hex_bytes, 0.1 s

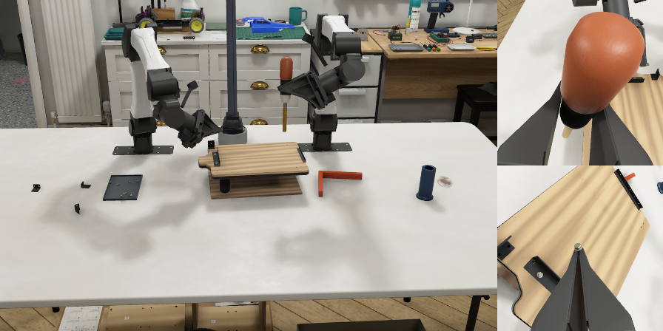R -89 669 1592, 78 59 21, 62 -68 -39, 2. L 93 512 1506, -89 40 -21, -9 30 95, 30. Camera 835, 0 44 90, 100 0 0

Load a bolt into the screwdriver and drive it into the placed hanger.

83E87B8237DC87F95AFFF8C58C289476D842873BD4
